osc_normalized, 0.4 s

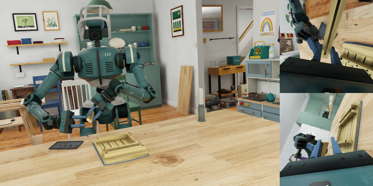R 521 -86 130, 41 91 5, 46 -16 -87, 30. L 485 -53 137, 0 -70 -72, -1 72 -70, 27. Base. Camera 1741 74 447, -98 11 -16, 12 99 -8

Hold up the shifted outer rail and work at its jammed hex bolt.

[-0.005, 0.013, -0.018, 0.000, 0.000, 0.000, 0.45, 0.000, 0.000, 0.000, 0.000, 0.000, 0.000, 1.00, 0.000, 0.000, 0.000]
